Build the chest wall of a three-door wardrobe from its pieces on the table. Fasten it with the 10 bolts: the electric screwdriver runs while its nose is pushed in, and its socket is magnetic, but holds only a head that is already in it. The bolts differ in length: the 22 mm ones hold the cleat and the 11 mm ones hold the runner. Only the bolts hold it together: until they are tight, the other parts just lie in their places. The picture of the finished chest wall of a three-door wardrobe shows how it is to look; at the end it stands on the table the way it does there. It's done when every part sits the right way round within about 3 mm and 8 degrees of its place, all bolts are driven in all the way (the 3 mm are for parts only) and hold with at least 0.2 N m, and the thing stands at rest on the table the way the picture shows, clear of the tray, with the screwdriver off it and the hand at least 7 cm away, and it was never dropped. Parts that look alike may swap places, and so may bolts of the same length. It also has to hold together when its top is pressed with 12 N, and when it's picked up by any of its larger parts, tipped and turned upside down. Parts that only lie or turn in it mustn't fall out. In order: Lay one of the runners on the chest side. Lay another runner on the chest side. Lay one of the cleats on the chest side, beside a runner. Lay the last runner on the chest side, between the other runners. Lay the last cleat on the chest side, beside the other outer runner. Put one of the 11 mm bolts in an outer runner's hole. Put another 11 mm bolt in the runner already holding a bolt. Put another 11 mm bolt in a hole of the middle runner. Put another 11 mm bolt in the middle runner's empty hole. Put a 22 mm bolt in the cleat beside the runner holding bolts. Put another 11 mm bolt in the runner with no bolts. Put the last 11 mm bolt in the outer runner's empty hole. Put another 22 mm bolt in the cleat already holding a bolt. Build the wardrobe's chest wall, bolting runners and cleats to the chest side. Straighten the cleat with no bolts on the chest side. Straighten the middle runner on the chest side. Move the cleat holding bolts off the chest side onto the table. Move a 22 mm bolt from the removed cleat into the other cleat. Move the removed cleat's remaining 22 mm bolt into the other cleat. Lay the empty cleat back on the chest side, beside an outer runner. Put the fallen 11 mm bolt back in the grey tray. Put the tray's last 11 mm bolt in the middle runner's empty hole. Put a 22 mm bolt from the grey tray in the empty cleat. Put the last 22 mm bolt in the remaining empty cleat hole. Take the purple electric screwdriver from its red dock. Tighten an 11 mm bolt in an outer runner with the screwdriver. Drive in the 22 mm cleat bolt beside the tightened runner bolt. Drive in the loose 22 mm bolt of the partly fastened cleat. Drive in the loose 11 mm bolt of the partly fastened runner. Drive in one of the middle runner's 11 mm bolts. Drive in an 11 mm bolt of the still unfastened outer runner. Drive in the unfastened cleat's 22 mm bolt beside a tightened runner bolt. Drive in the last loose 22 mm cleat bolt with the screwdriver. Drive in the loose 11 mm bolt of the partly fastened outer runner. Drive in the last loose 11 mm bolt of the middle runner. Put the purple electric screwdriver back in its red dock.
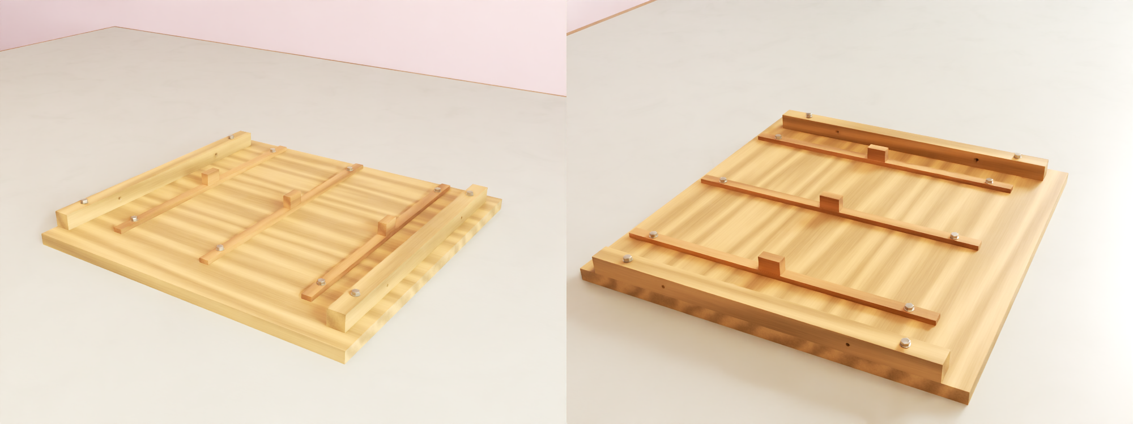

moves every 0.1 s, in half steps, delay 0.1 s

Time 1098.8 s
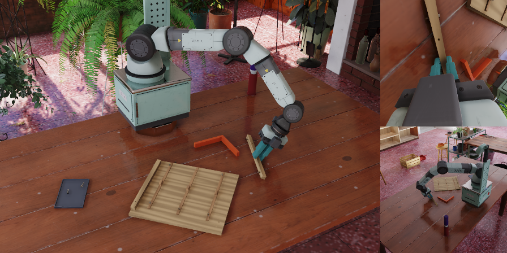C532 R567762609448585495415448492019e545658643

R508500499501500488500
R512498501501500480500
R514496501502500472500
R514492501504500468500
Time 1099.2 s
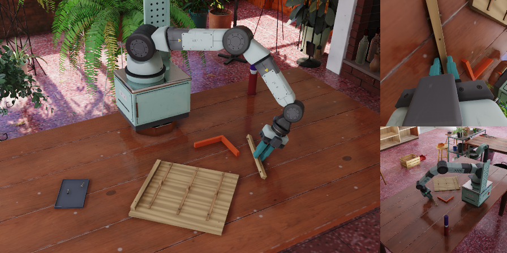C532 R568762609453588495412453491019e544655643

R514492501504500466500
R514490499504500466500
R514486501504500470500
R510484499502500476505
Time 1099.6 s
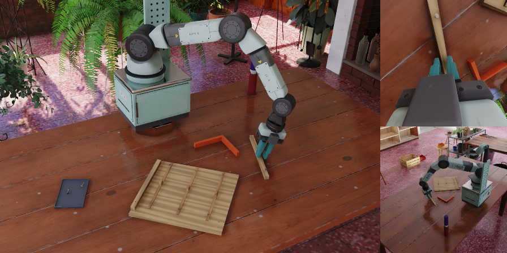C532 R571761610476597497404475490019e540642640

R506486502501500482500
R502488500501500488500
R500488502501500490500
R500486500
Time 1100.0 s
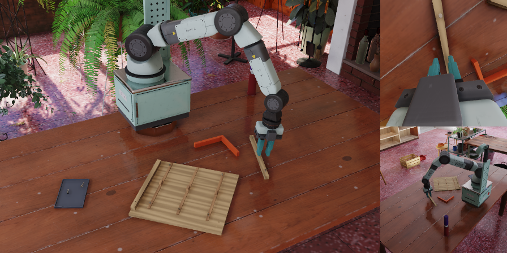C532 R573758610489599498401489490024e537635638

R500478498500500496500
R500472496502494498497
R501466492506484500507
R503470486508474501508
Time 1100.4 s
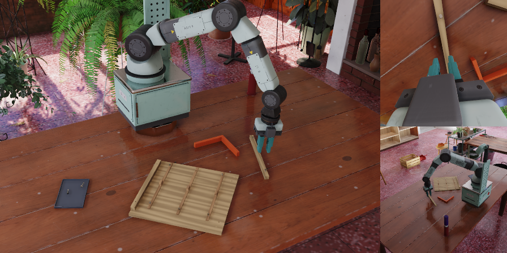C532 R573754609493600499401493488022e534630637

R505478482508468501500
R505488484510464501507
R505494484510464501500
R505498484510464501500
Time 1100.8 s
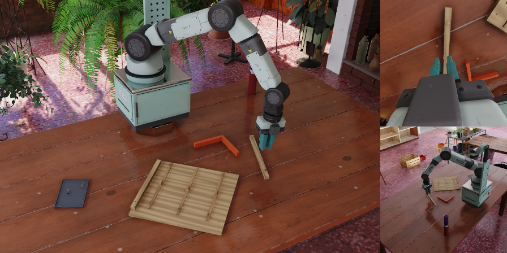C532 R573749606492600503406493467018e531629631

R505500484508464503500
R505502482508464505497
R505502482508464505500
R503504480508464505500
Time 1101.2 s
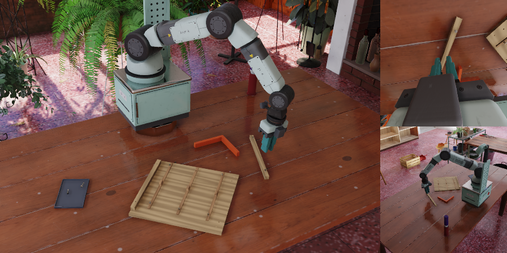C532 R575748603488599507418494443015e530633626

R505502482508464505500
R505504482508464505500
R505506484508464505500
R505508484507464508503
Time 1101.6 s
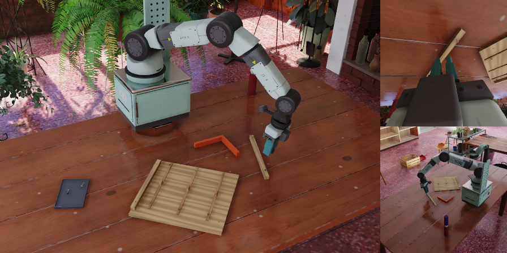C532 R575749599482598509436495423015e530639621

R505510482507464508500
R505510484507464508500
R505510482505464508495
R507508483505464508500
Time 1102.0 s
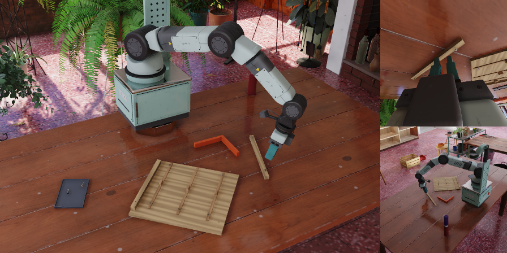C532 R576751595474596509459497409018e532647619

R507508481505464510500
R507510481503464510500
R505510484503464510500
R503510484503464508500
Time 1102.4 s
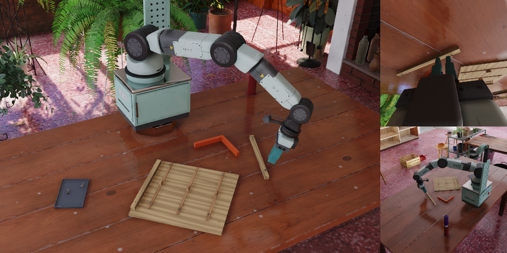C532 R578753591466594504484498401013e534656620

R503510484501468508500
R503508488500476506500
R501508492500484504500
R502504496500492502500
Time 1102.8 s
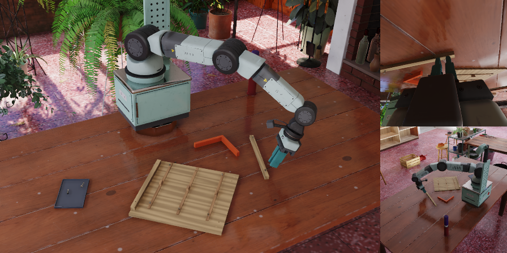C532 R578754588460592497506499400013e536663622

R500502498
hold
hold
hold
hold
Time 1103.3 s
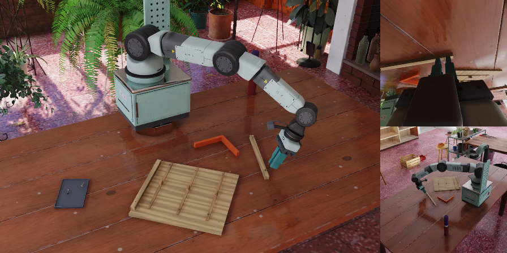C532 R578755587460591495510499401013e537664622

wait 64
R498502500
R492508501
R484512499
R482516499
R486518499
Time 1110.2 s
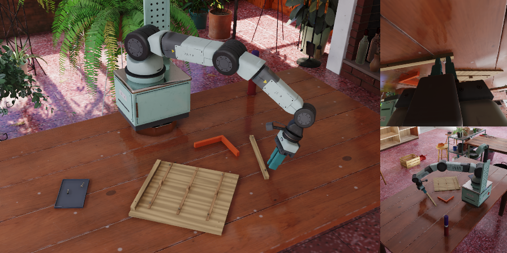C532 R577756587460591495510499401013e536663621

R492512499
hold
hold
hold
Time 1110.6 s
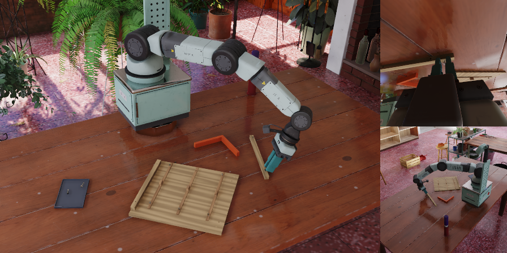C532 R575759587460591495510499401013e536663621

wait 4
R498502500498500502500
hold
R498502500
hold
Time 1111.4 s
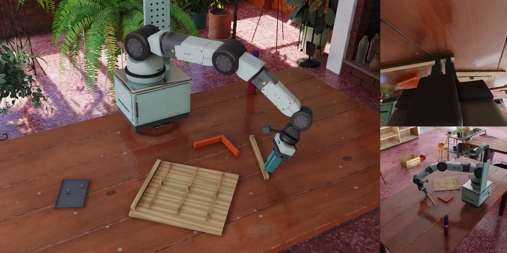C532 R575759587459591495510499401013e536663621

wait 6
R500502500
R500504500
hold
R500502500
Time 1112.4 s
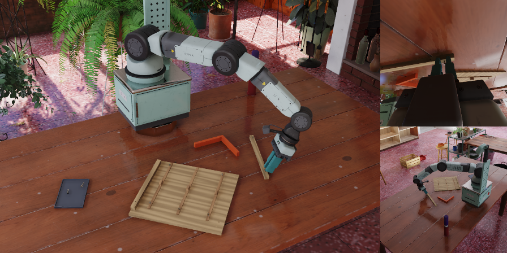C532 R574760587459591495510499401013e536664621

R500502500
R500504500
hold
R500502500
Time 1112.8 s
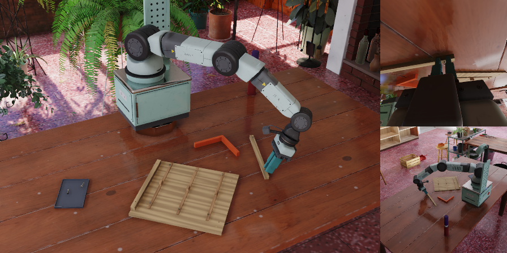C532 R574760587459591495510499401013e536664621

R500502500
hold
R500502500
R500504500
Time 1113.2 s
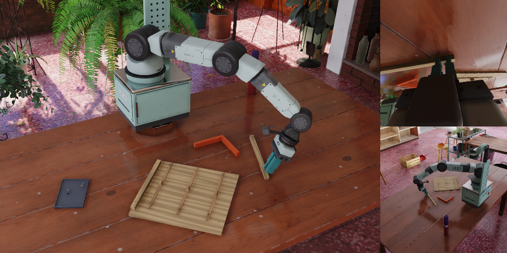C532 R574761587459591495510499401013e536664621

hold
R500502500
R502502500
hold
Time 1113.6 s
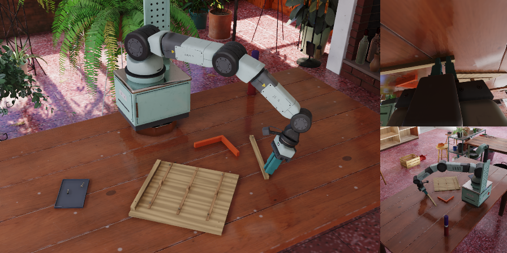C532 R574761587459591495510499401013e536665621

hold
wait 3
Re504500506
hold
R500500500
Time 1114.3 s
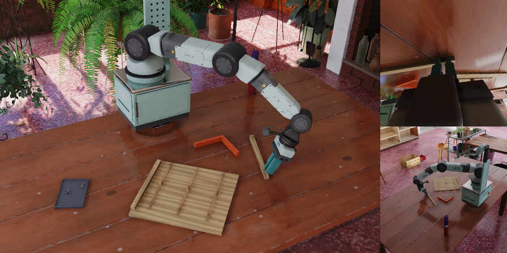C532 R575761587459591495510499401013e536665621

hold
R500502500
hold
R500504500
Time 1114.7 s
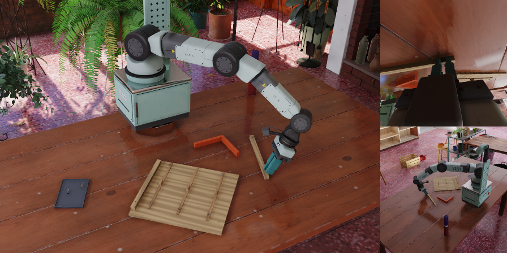C532 R575761587459591495510499401013e537665622

hold
hold
hold
hold
hold
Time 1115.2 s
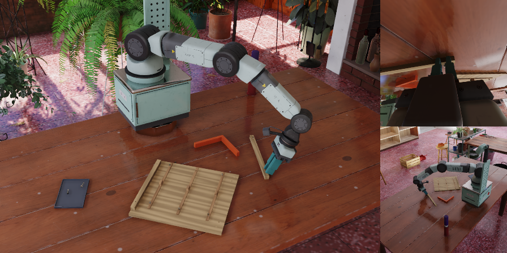C532 R575762587459591495510499401013e537666622

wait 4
R498502502
R498502502500500500487
hold
hold
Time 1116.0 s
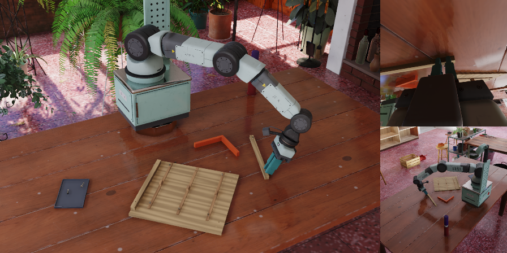C532 R575761587459591495510499401008e537665622

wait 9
R500500500
hold
R500496498
R500494498
R500492498
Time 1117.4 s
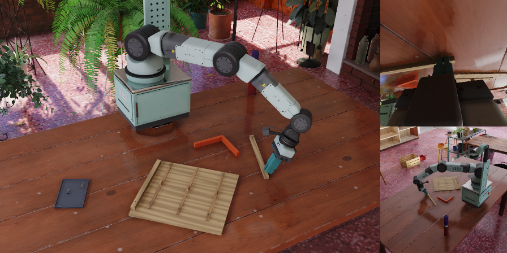C532 R574761587459591495510499401006e537665622

R500492500
R500490500
R500488502
R500486502
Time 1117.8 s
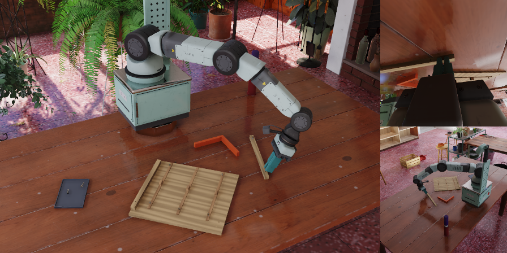C532 R574760587459591495510499401006e536664622

R500486500
R500484498
R500484500
R500488500
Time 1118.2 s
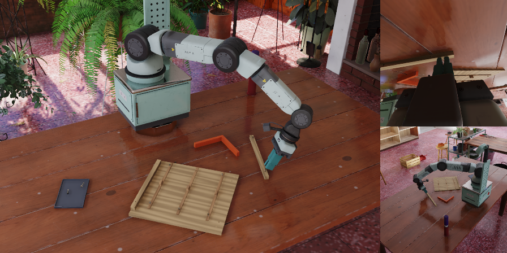C532 R574757587459591495510499401006e536661622

R500494502
R500498500
hold
hold
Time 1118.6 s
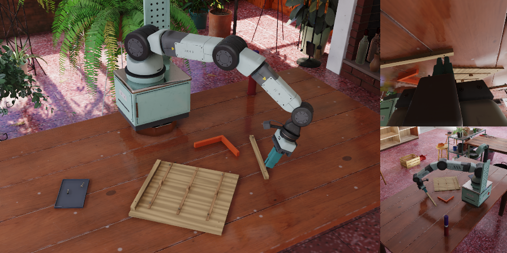C532 R574755587459591495510499401006e536659622

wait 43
R500496500
R500486500
R492474501500502500500
R468460500500504500500
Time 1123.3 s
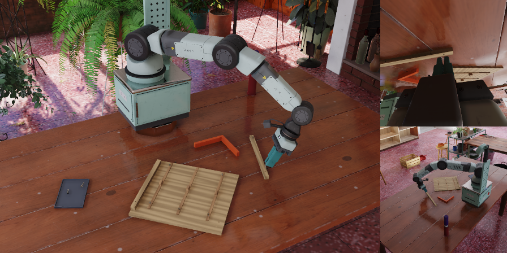C532 R574753587459591495510499401006e536659622

R440456500500506500500
R412462500500510500500
R398476503502512500500
R392484502502512500500
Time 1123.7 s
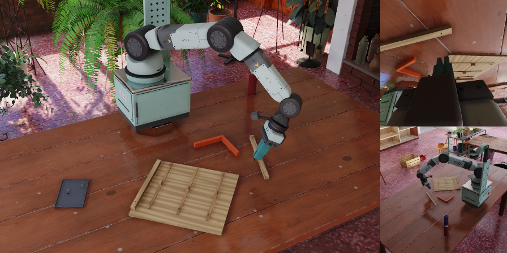C532 R560745587459591497505498400006e531642620

R390490504500512502500
R392492508500512502500
R392492510500512500500
R388494510500514500500
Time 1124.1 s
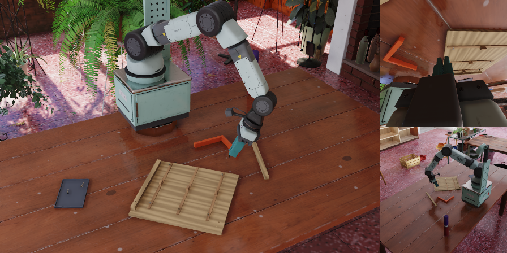C532 R538743589459591500496499400006e522627618

R392498506500512502500
R392500504502512502500
R396502503502512500500
R390508502500512500500
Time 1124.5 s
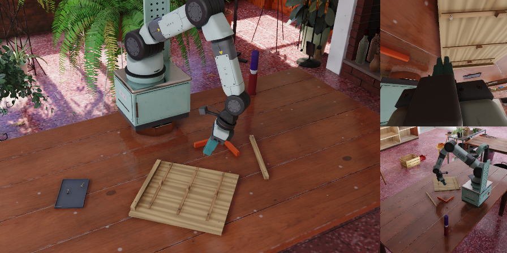C532 R515743590459591505487499401006e513619616

R390512502500512502500
R386516502500512502500
R392518502500512500500
R408524502500510500500
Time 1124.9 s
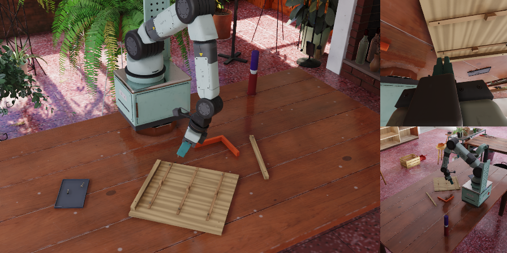C532 R491746591459591508478499402006e505616611

R430528501500508500500
R460528503
R480522503500502500500
hold
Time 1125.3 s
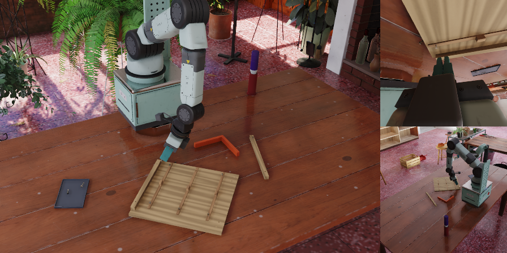C532 R479752591460591511474500403006e500619605

hold
hold
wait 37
R498502500
R490504501
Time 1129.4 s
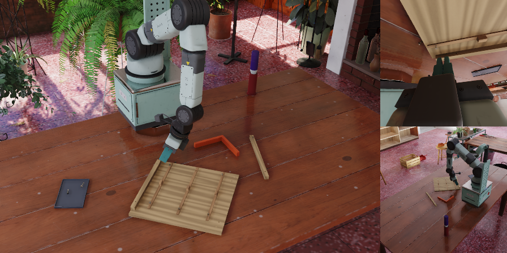C532 R478752591460591511474500404006e501620605

R482506503
R480510505
R484512505
hold
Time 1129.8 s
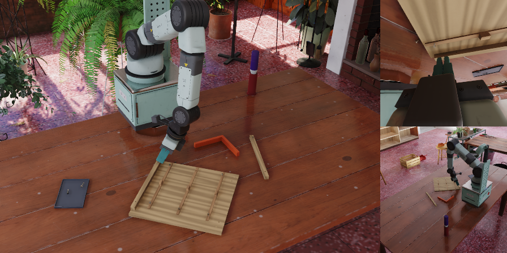C532 R475754592460591511474500404006e501621604

R498502500
hold
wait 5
R500500498500502502500
R500500498500502504500
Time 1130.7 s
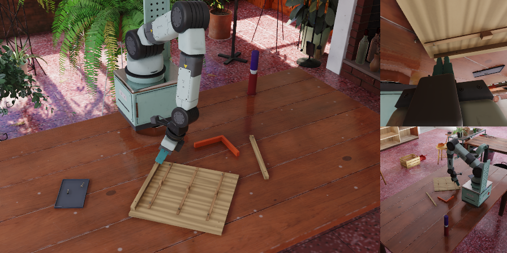C532 R475755592460591511473500404006e501621603

hold
hold
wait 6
R500502500
hold
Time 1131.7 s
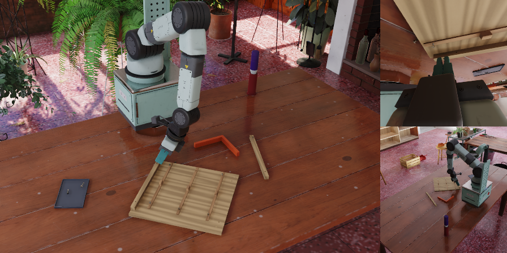C532 R475755592459590511473499404006e501622603

R500504500
hold
R500504500
hold
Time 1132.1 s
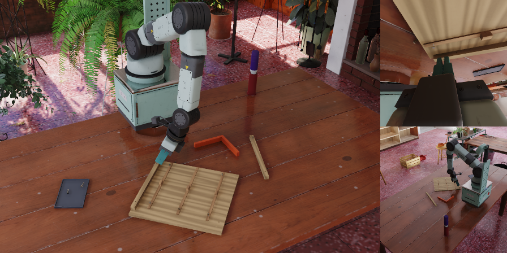C532 R475755592458590511473499404006e502622603

R500502500500500500500
hold
hold
R500504500
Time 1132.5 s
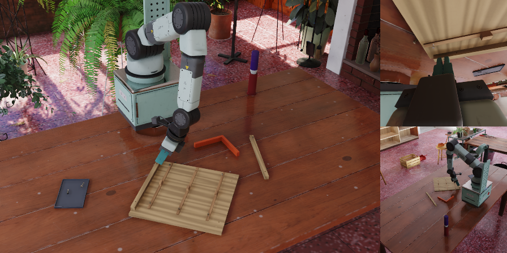C532 R475755592458590511473499404006e502623603

hold
hold
R500502500
hold
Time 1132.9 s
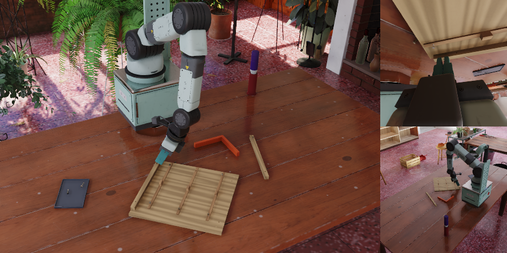C532 R475755592458590511473499404006e502623603

hold
hold
hold
hold
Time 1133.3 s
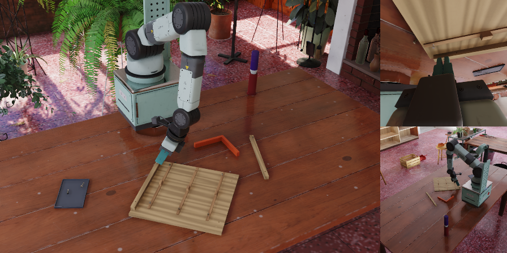C532 R475755592458590511473499404006e502623603

hold
hold
hold
hold
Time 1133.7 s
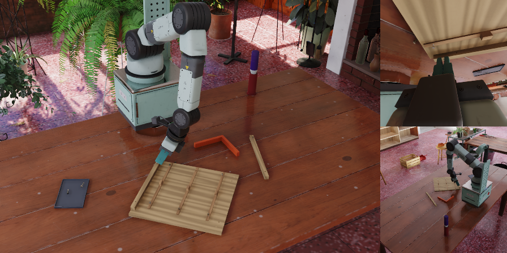C532 R475755592458590511473499404006e502623603

hold
hold
hold
hold
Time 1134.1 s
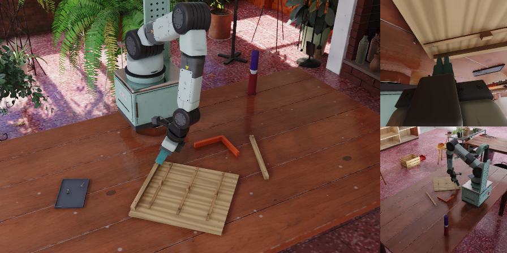C532 R475755592458590511473499404006e502623603

hold
hold
hold
hold
